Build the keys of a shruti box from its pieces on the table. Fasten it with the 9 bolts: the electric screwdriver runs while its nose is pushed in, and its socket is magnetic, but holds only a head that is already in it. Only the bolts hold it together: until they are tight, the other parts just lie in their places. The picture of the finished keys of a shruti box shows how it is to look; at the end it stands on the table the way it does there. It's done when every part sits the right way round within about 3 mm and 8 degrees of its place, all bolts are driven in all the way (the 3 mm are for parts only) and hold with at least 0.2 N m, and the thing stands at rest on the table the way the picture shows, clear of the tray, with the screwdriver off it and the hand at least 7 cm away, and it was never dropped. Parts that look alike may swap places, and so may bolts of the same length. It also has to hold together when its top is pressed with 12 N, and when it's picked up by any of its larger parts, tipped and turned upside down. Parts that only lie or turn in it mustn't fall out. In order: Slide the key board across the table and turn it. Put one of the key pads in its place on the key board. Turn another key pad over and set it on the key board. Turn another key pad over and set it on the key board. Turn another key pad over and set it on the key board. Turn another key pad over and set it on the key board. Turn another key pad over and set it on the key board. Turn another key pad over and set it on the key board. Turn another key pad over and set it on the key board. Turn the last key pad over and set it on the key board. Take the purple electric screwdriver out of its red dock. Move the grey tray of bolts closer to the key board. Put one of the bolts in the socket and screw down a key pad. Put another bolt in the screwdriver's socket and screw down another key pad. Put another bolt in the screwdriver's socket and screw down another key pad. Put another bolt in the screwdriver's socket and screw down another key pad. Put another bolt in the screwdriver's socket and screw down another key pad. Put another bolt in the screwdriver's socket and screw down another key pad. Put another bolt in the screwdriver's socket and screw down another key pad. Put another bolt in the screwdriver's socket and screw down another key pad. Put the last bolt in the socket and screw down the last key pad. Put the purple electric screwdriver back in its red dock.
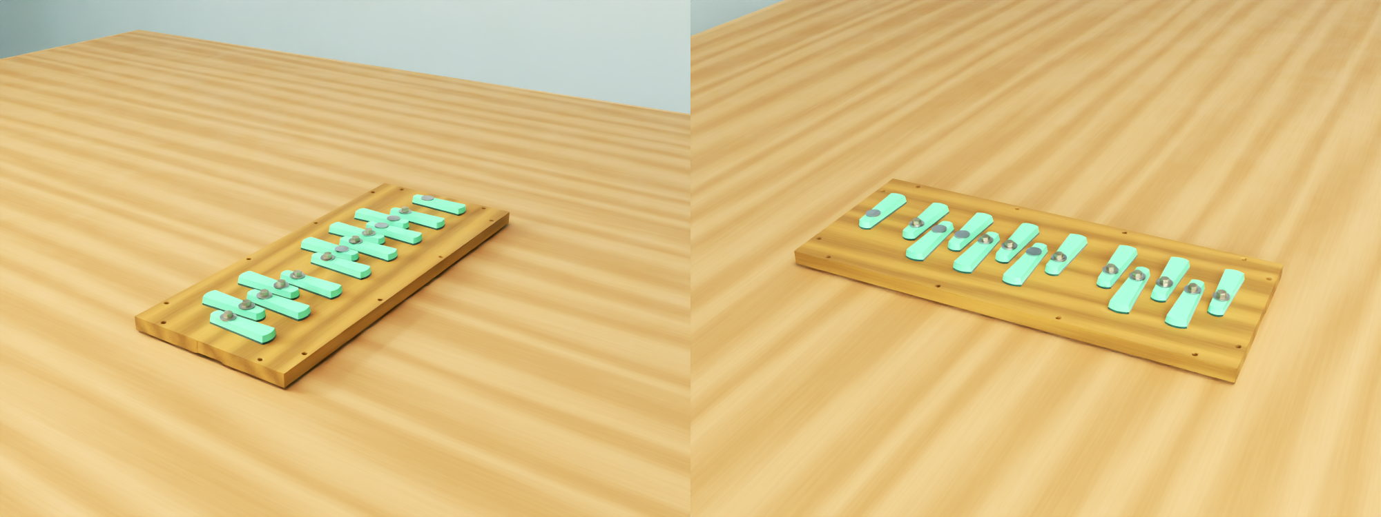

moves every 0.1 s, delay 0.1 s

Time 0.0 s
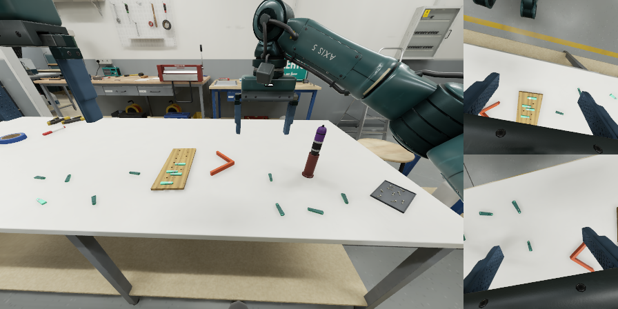C532 R523548345500600500400500503110e576525303 L441524305499600501400499504110e397490247 E502532

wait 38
R500498500 L500498500
R500493500 L500493500e500493500
R500486500e500486500 L500486500e500485500
R500480500e501479500 L500480500e499479500
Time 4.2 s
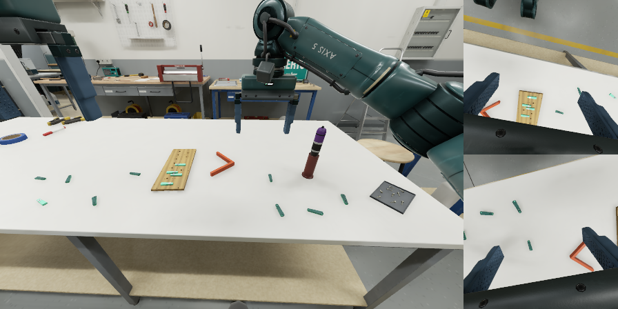C532 R523547345500600500400500503110e576526303 L441524305499600501400499504110e397491247 E502532

R500475500e501474500 L500475500e499474500
R500471500e501471500 L500472500e499470500
R500469500e501469501 L500469499e498467500
R500469500e501468502 L500468500e497464501
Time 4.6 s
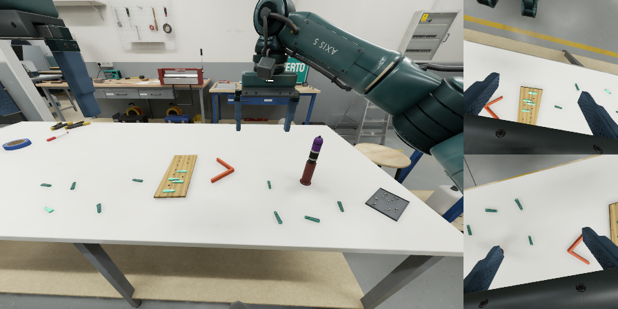C532 R523545345500600500400500503110e576522302 L441521304499600501400499504110e398489247 E502532

R500470500e502469503 L500470500e495463501
R499474500e503473505 L500474500e493464502
R499478500e504477506 L500479500e491467502
R500484500e505482506 L500485500e491472503
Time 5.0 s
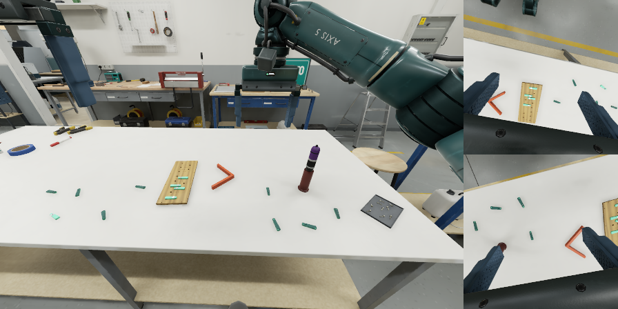C532 R523543345500600501400500503110e575522302 L441520304499600501400499504110e399489246 E502532

R500492500e505490505 L500492500e491480502
hold
hold
hold
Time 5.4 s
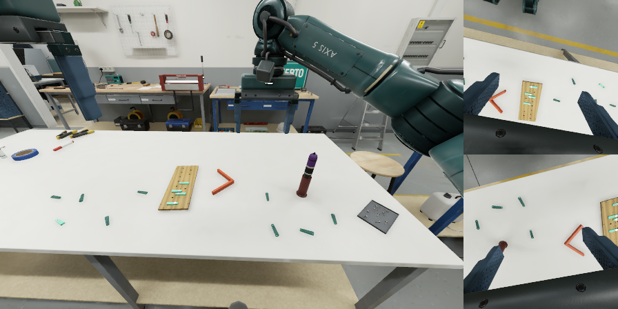C532 R523547345500600500400500504110e576524303 L441523305499600501400499504110e398490247 E502532

hold
R500499500 L500499500
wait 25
E501500
E514506
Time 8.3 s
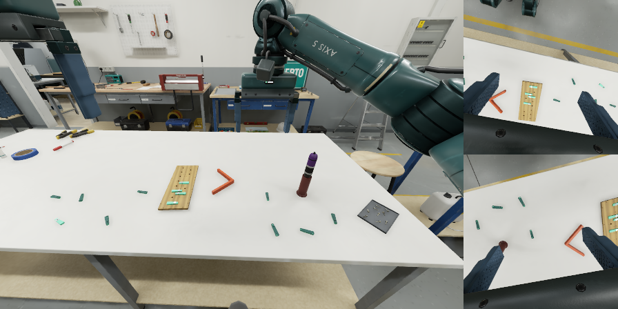C532 R523546345500600500400500504110e576524303 L441523305499600501400499504110e398489247 E502532

E541516
E571528
E589535
E585533
